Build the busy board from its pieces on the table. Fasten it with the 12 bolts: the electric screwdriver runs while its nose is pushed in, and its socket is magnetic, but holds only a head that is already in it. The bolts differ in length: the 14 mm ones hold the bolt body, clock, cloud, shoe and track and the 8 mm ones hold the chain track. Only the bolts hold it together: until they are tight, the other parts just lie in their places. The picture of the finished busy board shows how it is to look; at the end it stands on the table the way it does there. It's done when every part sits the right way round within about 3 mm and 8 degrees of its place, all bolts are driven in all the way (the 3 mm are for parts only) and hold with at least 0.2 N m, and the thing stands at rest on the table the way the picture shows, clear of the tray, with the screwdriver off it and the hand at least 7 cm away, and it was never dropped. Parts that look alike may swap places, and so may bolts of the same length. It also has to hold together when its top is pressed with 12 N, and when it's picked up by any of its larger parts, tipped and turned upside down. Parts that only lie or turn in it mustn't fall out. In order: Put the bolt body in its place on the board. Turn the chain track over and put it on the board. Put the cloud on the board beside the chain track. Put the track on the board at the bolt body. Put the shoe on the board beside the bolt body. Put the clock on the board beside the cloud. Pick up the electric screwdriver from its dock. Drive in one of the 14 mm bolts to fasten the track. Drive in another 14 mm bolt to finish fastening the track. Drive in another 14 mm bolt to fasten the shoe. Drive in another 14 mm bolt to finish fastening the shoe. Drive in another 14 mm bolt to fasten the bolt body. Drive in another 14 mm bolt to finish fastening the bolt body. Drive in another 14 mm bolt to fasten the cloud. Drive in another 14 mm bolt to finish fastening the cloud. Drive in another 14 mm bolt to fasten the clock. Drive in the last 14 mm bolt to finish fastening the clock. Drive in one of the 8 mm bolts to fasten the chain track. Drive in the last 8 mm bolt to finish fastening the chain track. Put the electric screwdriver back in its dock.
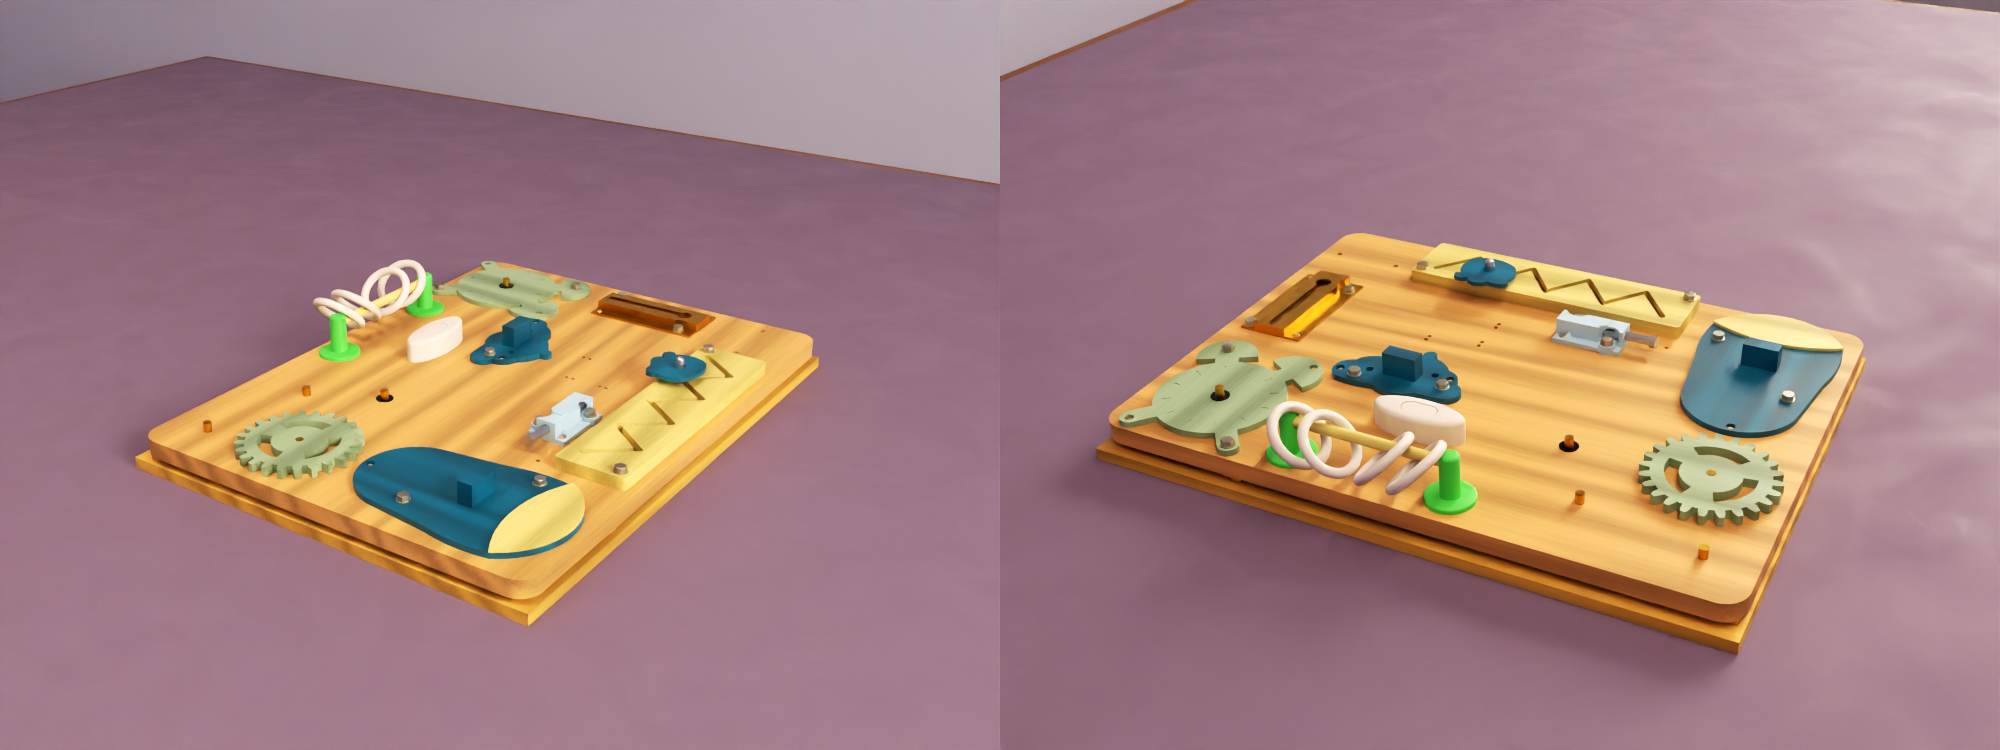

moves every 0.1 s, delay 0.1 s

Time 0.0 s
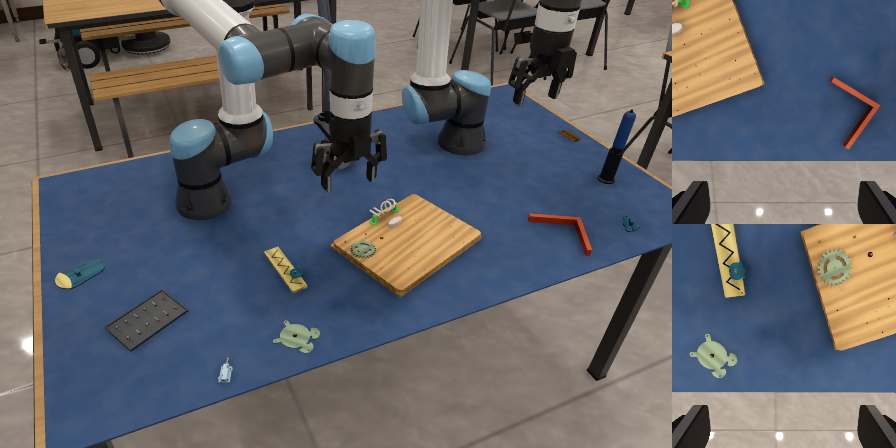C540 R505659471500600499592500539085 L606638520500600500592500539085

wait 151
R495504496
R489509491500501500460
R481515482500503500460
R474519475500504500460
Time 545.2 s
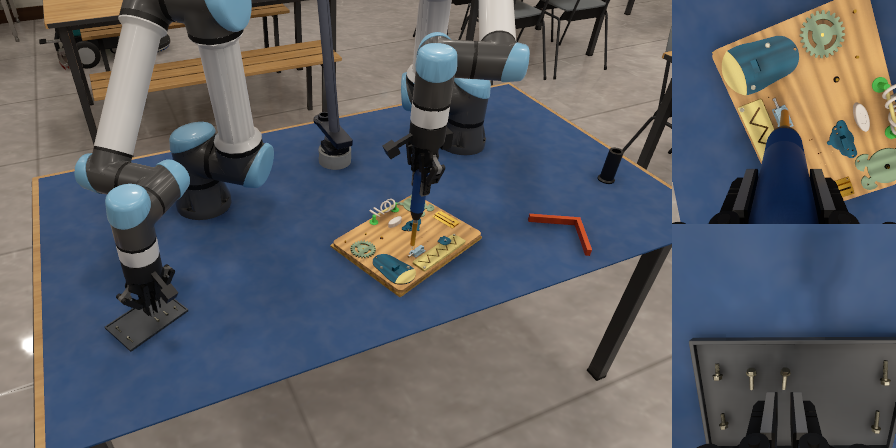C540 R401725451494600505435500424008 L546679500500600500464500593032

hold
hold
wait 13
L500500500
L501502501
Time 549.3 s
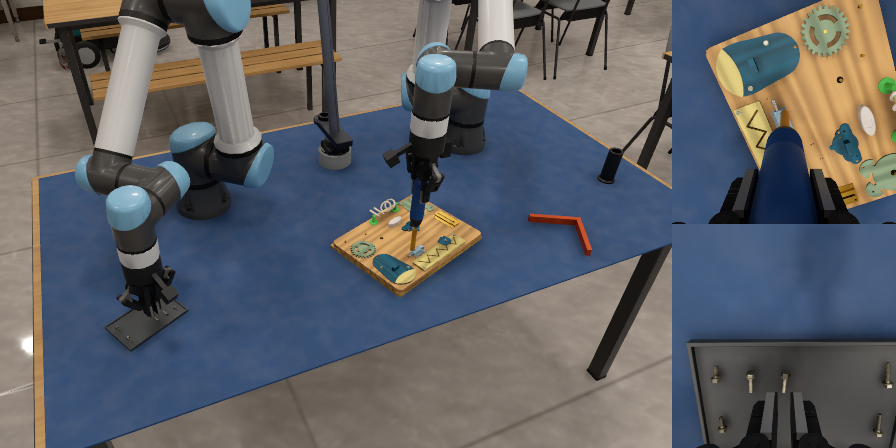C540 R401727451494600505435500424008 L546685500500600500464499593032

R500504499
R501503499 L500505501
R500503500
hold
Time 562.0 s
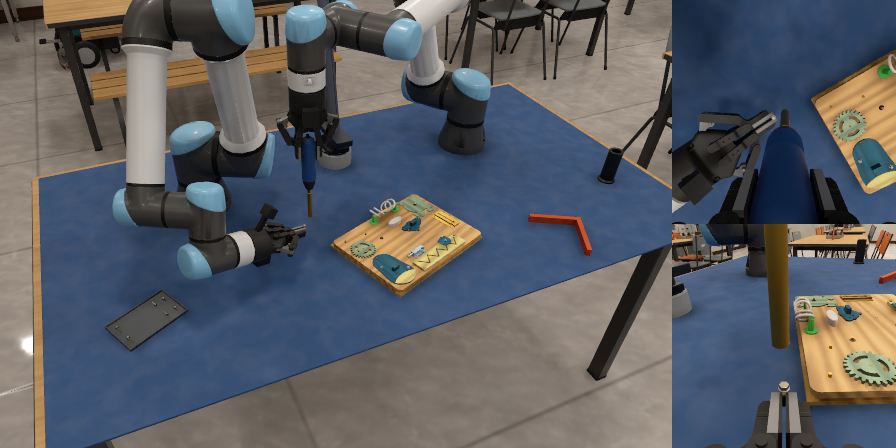C540 R479715504571524566568502426002 L484665508500600500598500519032

R505500507500499498500
R503499504
L500499500
R500500500
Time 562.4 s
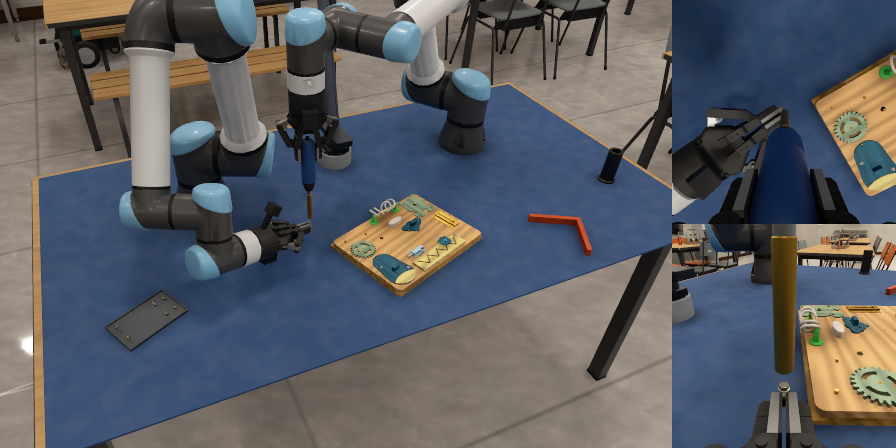C540 R481715506571522567569500427002 L484666509500600500598500519032

hold
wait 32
L499500499
L498500498
L498501498
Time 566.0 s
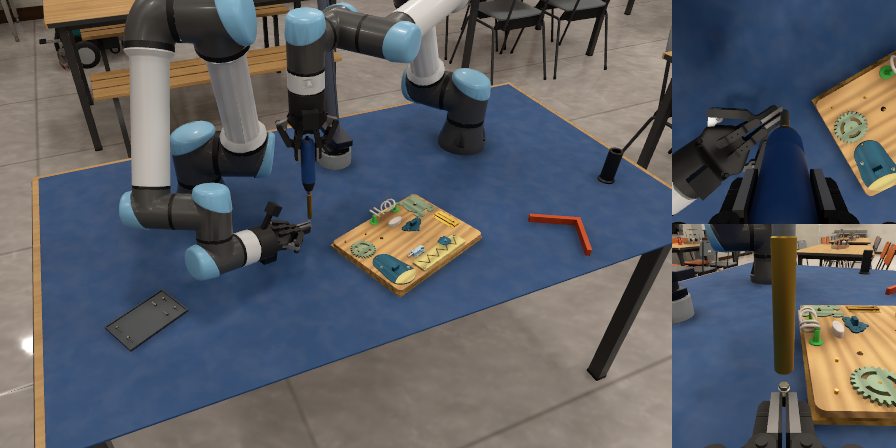C540 R481715506571522567569500427002 L483666509500600500598500519032

L499501499
L500502500
L500503500
L500504500
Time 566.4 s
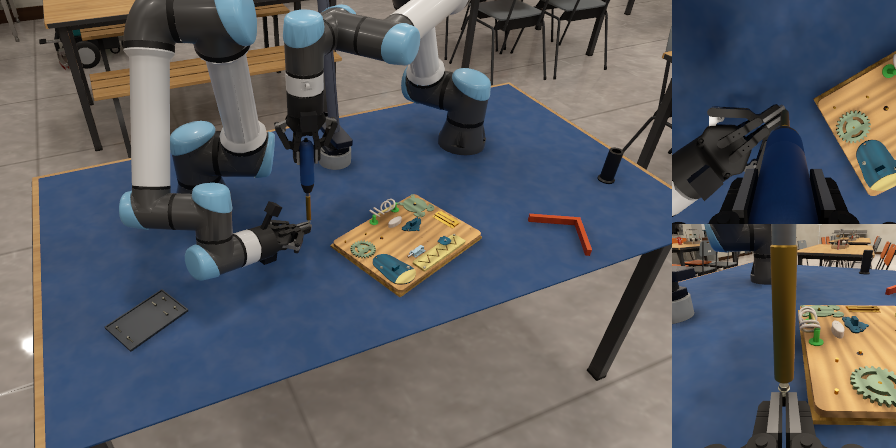C540 R481715506571522567569500427002 L483667508500600500598500519032

L500504500
L500502500
L500501500
L501501501500498500500
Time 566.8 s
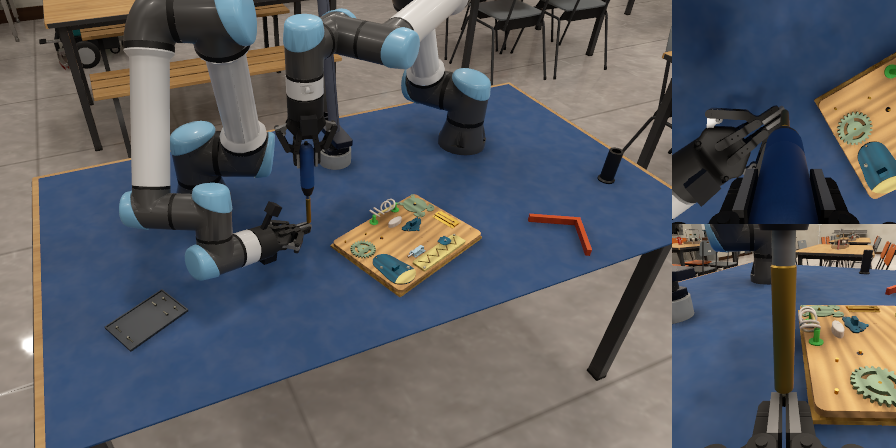C540 R481715506571522567569500427002 L483668508500600500598500519032

R500499500 L501501501500496500500
L500500501500491500500
L498501500501487499500
L497501499501485499500
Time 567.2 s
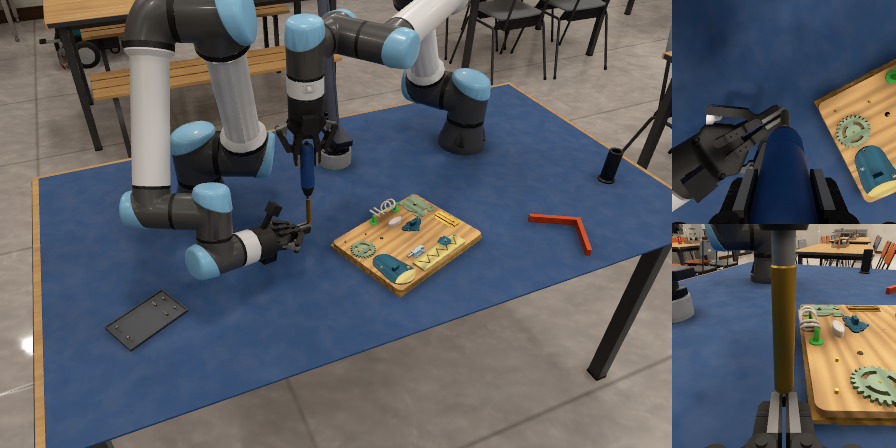C540 R481715506571523567569500427002 L483668508499600500596501527032

L499501499500484500500
L501500499500484501500
L502500499500482501500
L501500500500476500500
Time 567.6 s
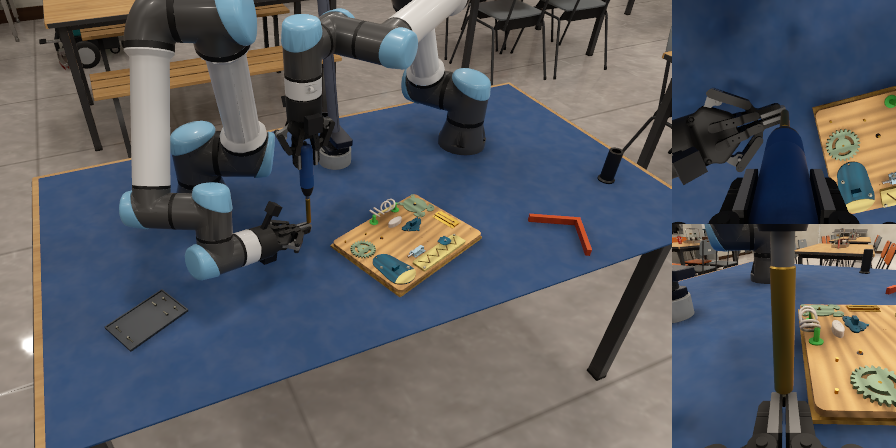C540 R481715506571523567569500427002 L483668508500600500587500549032

L501499500500467500500
L500499500500460500500
L500500500500456500500
L500500500500454500500
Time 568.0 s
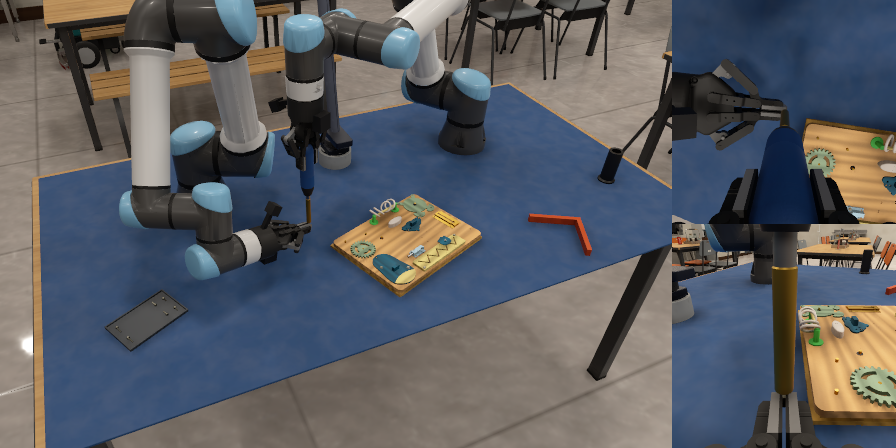C540 R481715506571522567569500427002 L483668508500600501555500583032

L500499500500455500500
L500499500500457500500
L500500500500460500500
L499500500500477500500
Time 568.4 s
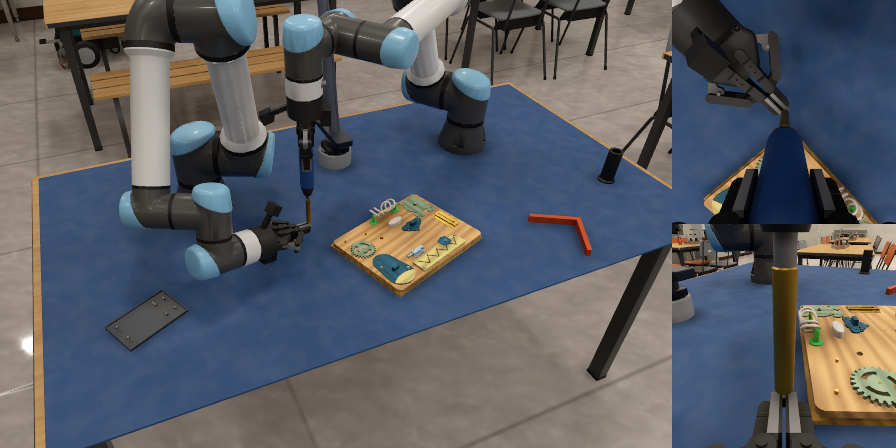C540 R481715506571522567569500427002 L483668508500600501490499600032

L499499500500504500500
L500499500500522501500
L500499500500527501500
L499499500500527500500
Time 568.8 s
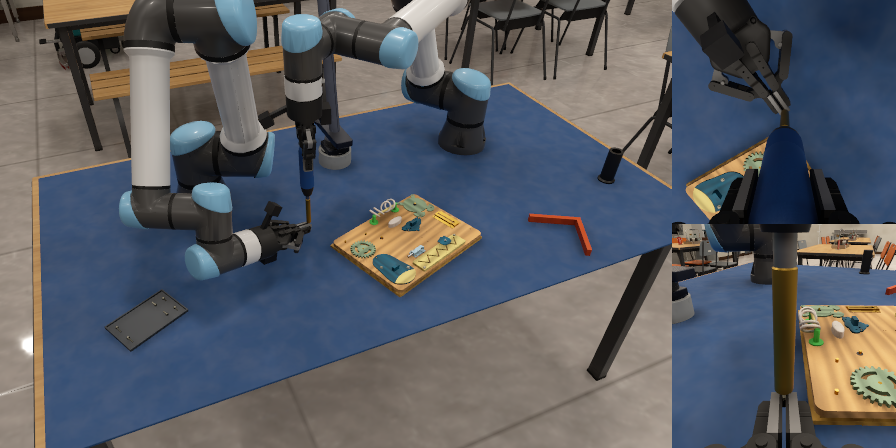C540 R481715506571522567569500427002 L483668508500600501491499600032

L499500500500528500500
L500500500500521501500
L500499500500510501500
L500499500
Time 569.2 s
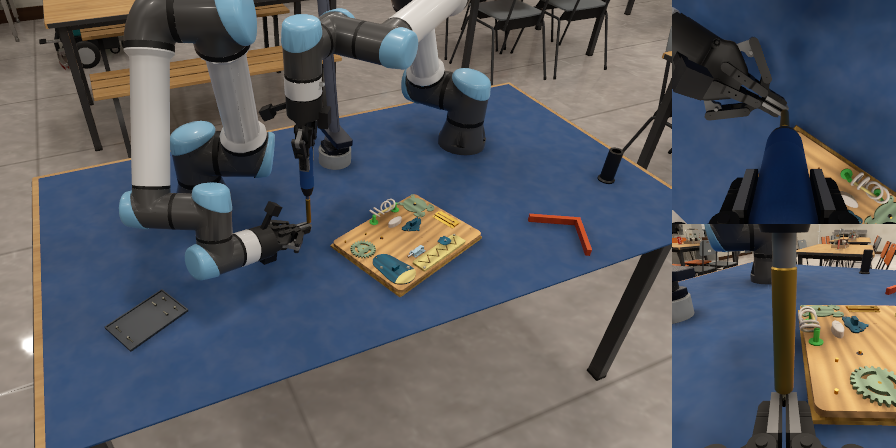C540 R481715506571522567569500427002 L483668508501600500525499597032

hold
hold
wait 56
R500500500500500500514
R500500500500500500510
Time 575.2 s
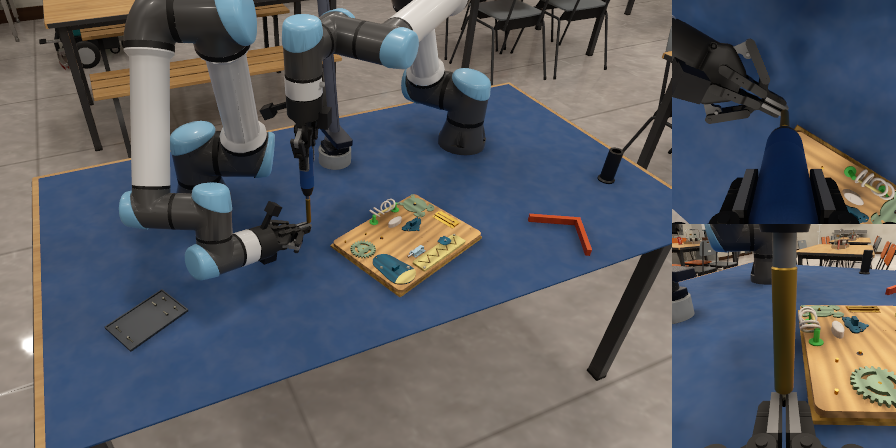C540 R481715506571522567569500427002 L483668508501600501526499597032

hold
hold
R498500498 L501496500
R493498493 L504491500
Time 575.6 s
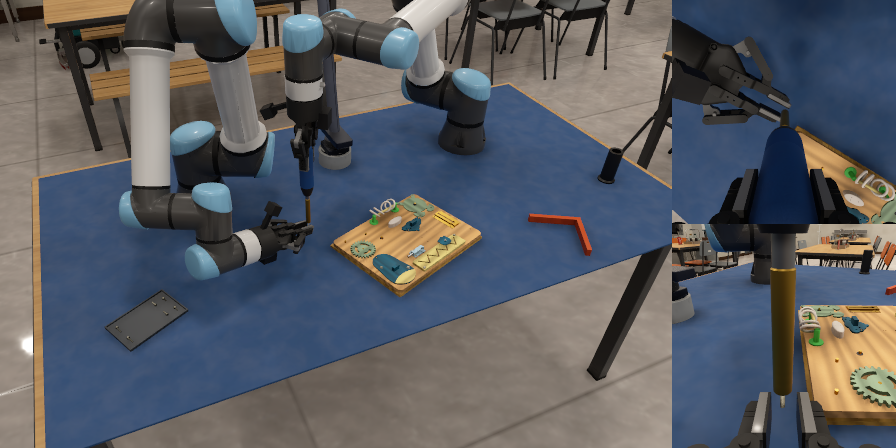C540 R481715506571522567569500427016 L483668508500600501526499597032

R485496485500502502493 L513488499500497500500
R477495477500504505500 L527489498500494500500
R475495475500506509500 L539493497500491500500
R478497478499509512500 L546497497500488500500
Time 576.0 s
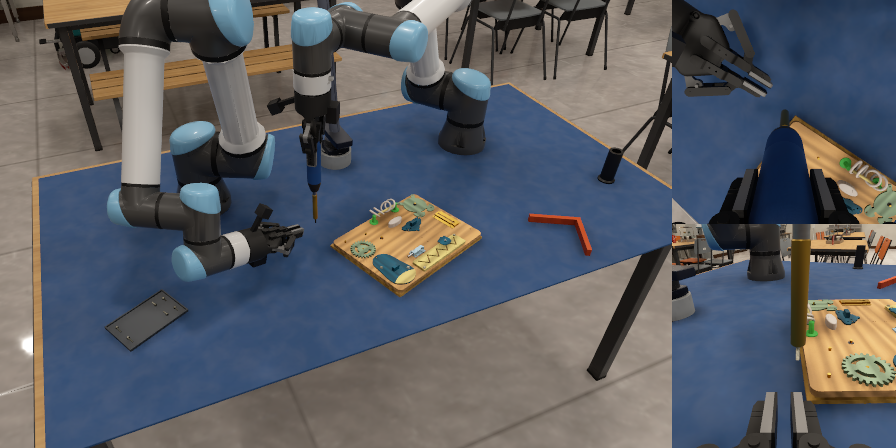C540 R474713500572525565566502425008 L489665507500600500522500598032

R481500481499511514500 L548501498500487500500
R481502482499512515500 L549502498500487500500
R481502482499511516500 L547503498500487499500
R481502483499511516500 L547505496500487499500
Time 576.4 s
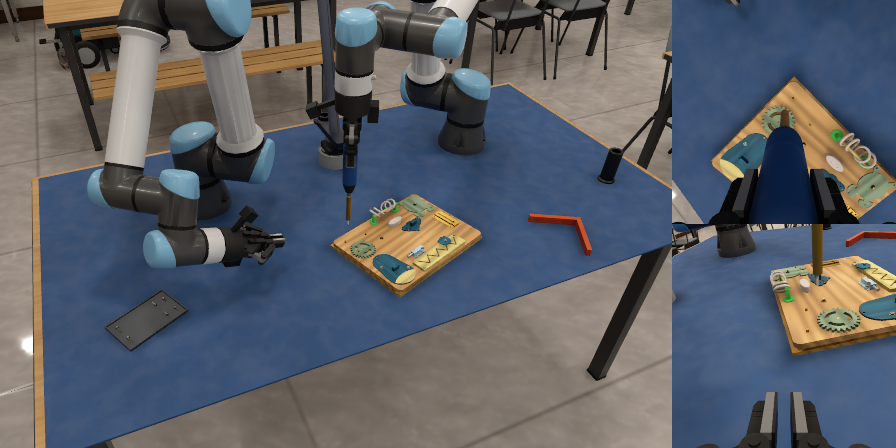C540 R465713491575540553552514416008 L510665506499600500503500600032

R479502483499512516500 L547507496500487499500
R477502482499512515500 L548507497501487500500
R477501482499511515500 L548508499500487500500
R478501483499511516500 L547511498500487499500
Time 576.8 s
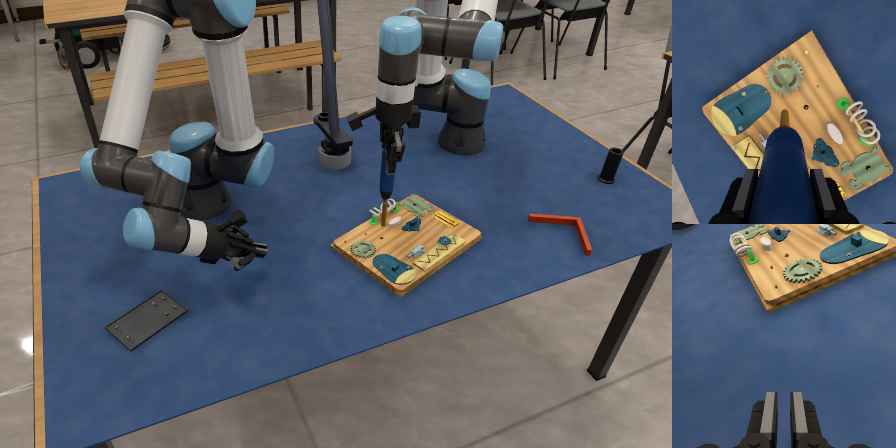C540 R455713484572557539532523408008 L531668504499600500483499599032

R478502484499512516500 L543513496500489499500
R477502486499512515500 L534515495501491499500
R475502487499511515500 L522515497500494499500
R475502487499511516500 L511514499
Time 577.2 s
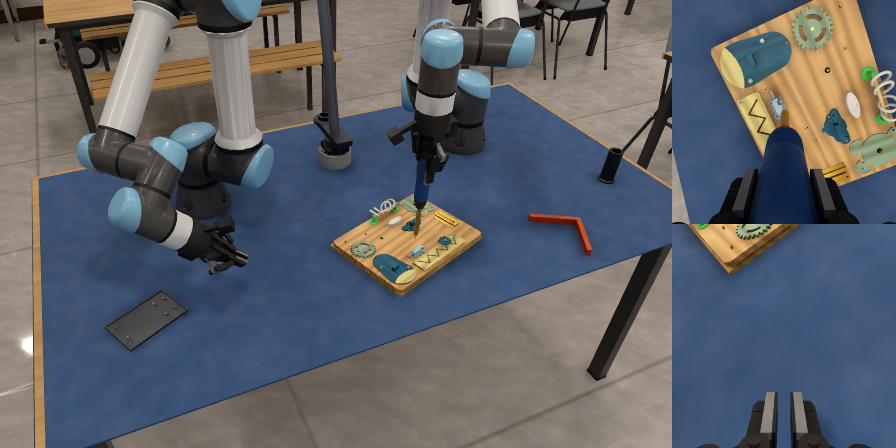C540 R445714477563572527509528404008 L549674502499600501466499594032

R476503487499511516500 L503509500
R476502487499512516500 L502505499500500500500
R476502487499512516500
R475503487499512516500
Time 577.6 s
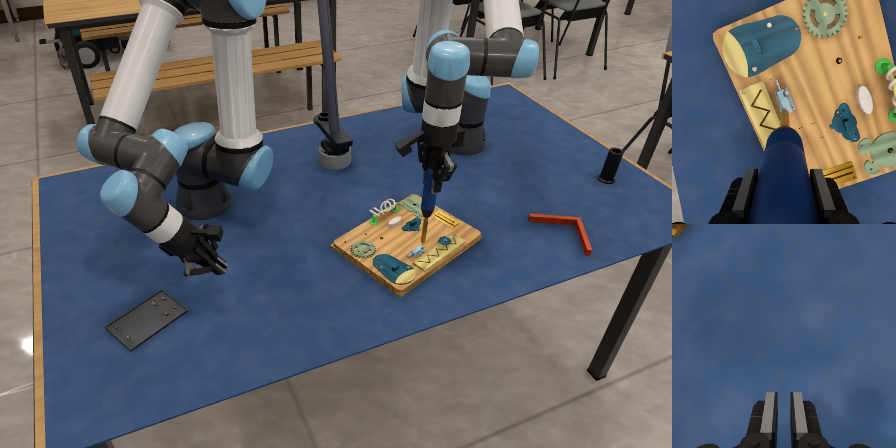C540 R434715471549586517486527405008 L552679501500600501464499593032

R475504487499511516500 L500499500
R476503487499511516500
R477503487499511515500
R476504486499512515500
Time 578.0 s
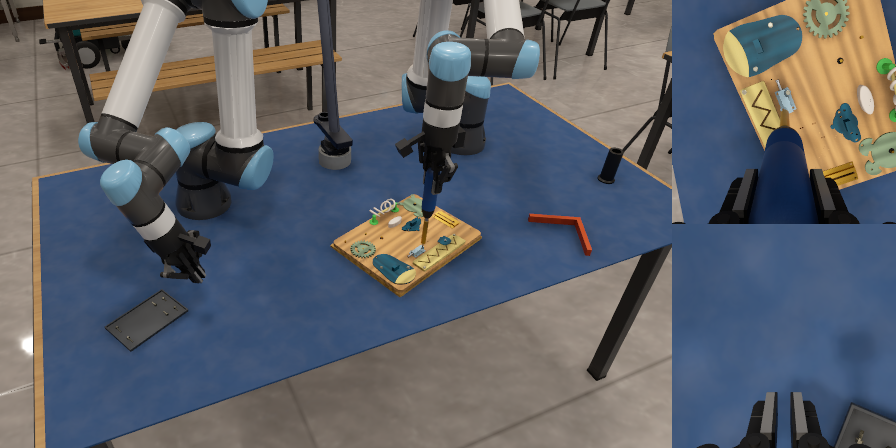C540 R422716466530595509464520409008 L553679501500600501464499593032

R476505486499512516500
R476506486499511516500
R477508487499510515500
R479510488499510514500
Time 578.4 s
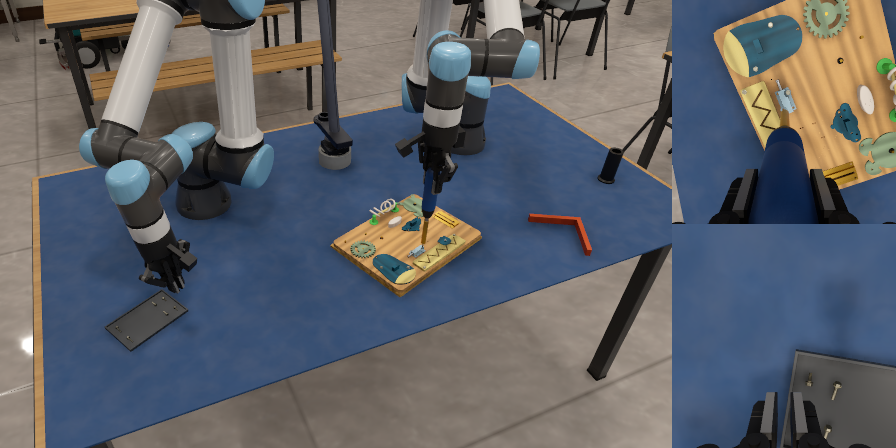C540 R411718460510599505445510417008 L553679501500600501464499593032

R485511490499507511500
R492513493499504506500
R497512497500502503500
R499509499
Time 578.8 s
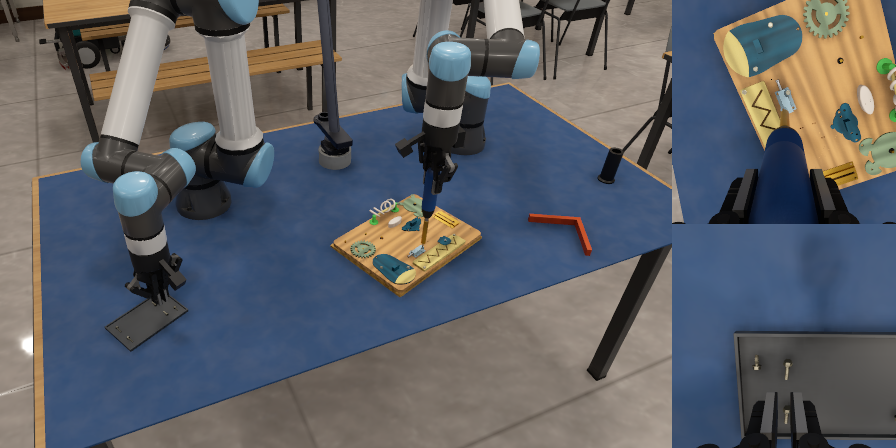C540 R404723456496600504435500424008 L553679501500600501464499593032

R500504499
R500502500
hold
hold
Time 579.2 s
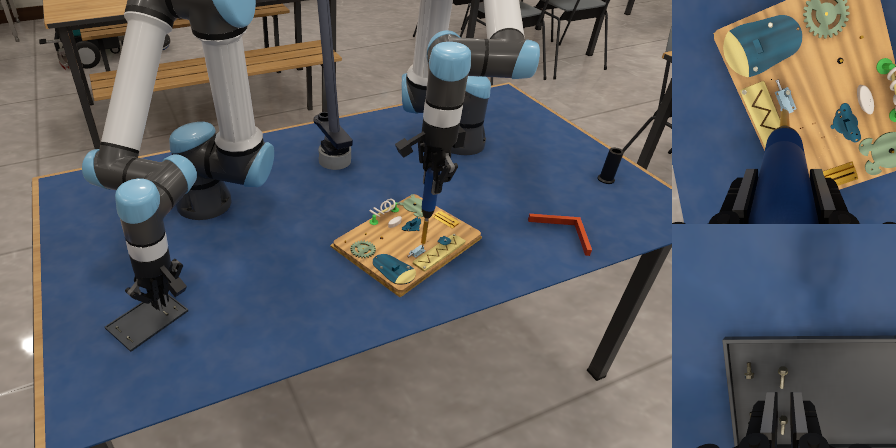C540 R404725455494600505435500424008 L553679501500600501464499593032

hold
hold
hold
hold
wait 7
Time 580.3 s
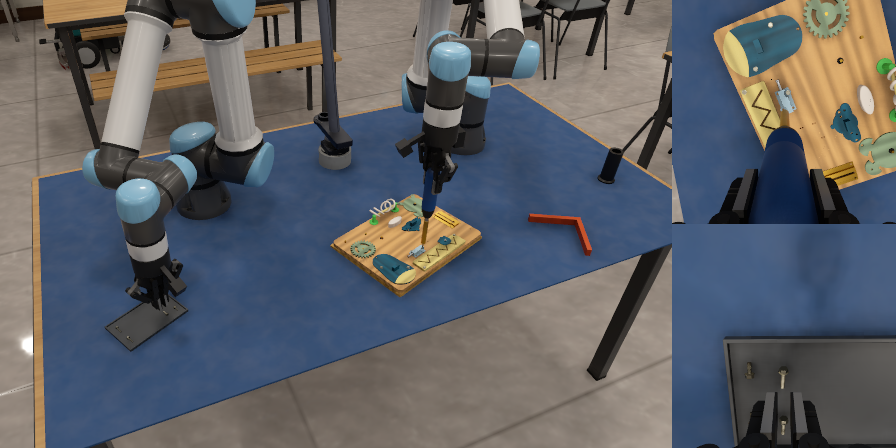C540 R404725455494600505435500424008 L553679501500600501464499593032

hold
hold
hold
hold
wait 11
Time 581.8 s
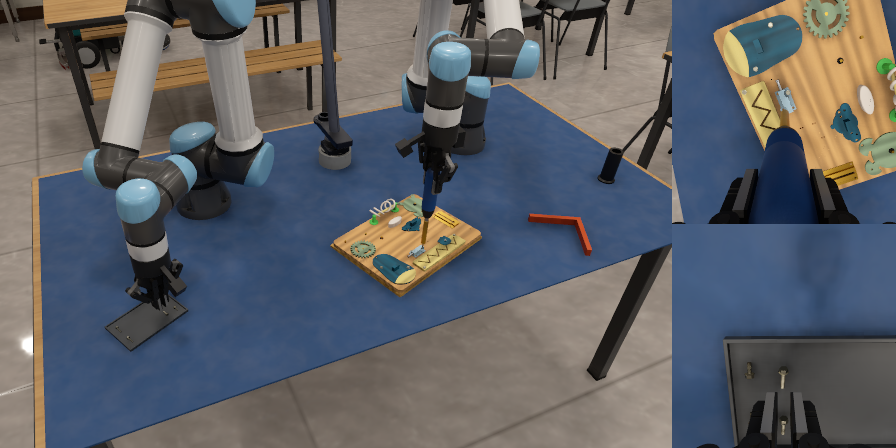C540 R404725455494600505435500424008 L553679501500600501464499593032

hold
hold
hold
hold
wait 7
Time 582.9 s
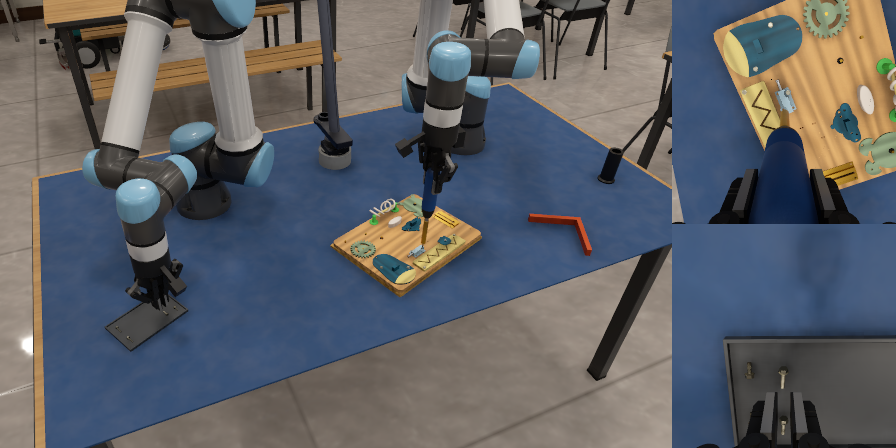C540 R404725455494600505435500424008 L553679501500600501464499593032

hold
hold
hold
hold
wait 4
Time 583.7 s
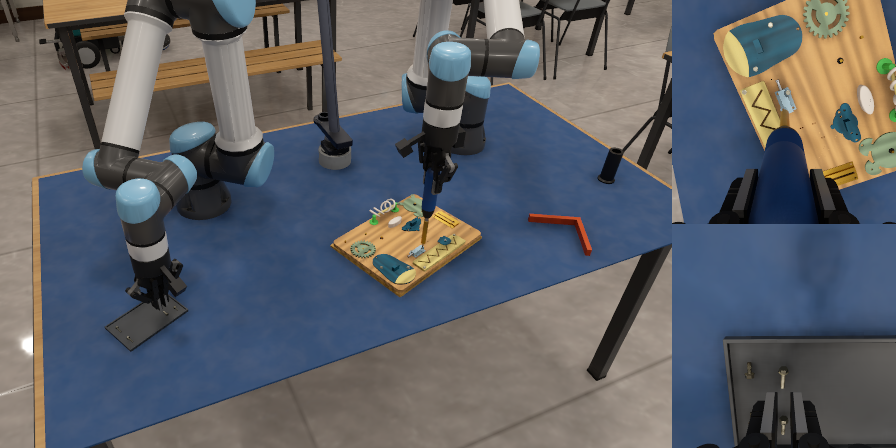C540 R404725455494600505435500424008 L553679501500600501464499593032

hold
hold
hold
hold
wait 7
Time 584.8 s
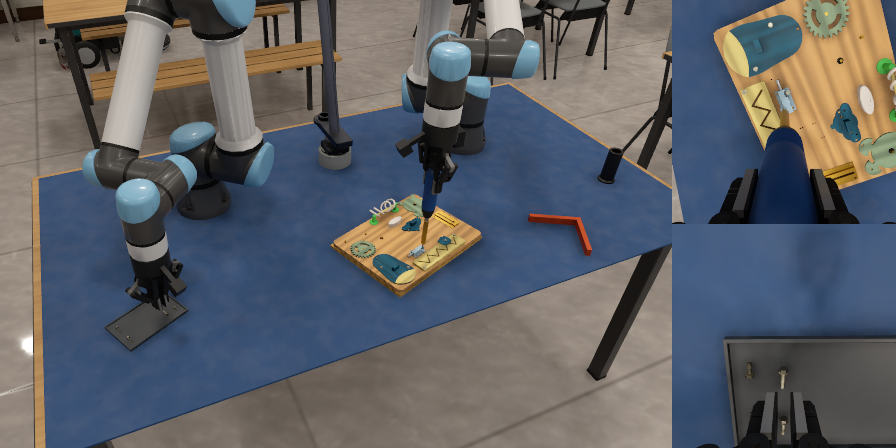C540 R404725455494600505435500424008 L553679501500600501464499593032

hold
hold
hold
hold
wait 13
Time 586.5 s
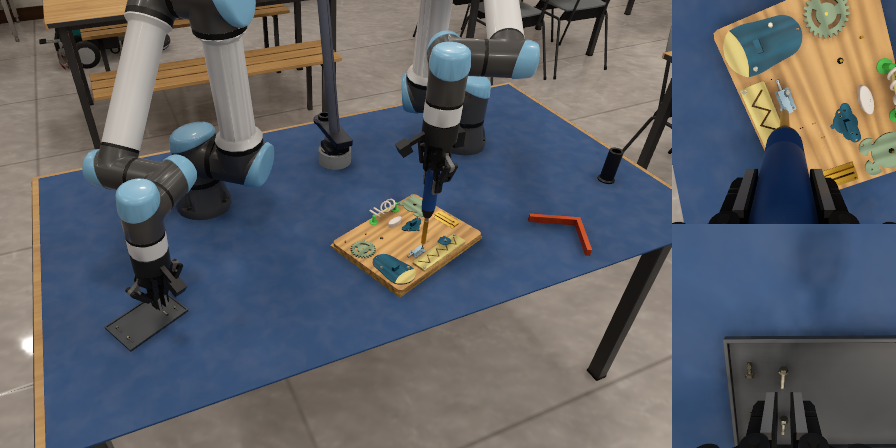C540 R404725455494600505435500424008 L553679501500600501464499593032

hold
hold
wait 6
L500500500
L501501499
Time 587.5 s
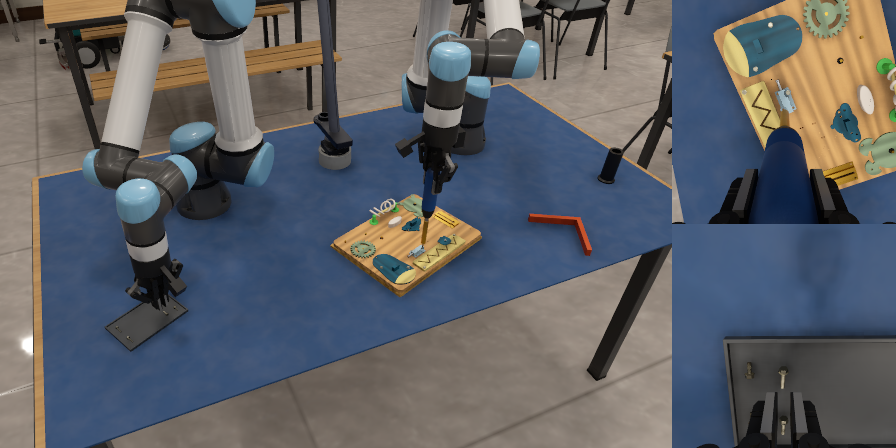C540 R404725455494600505435500424008 L553679501500600501464499593032

L502502498
L501503499
L500503500
L500503500
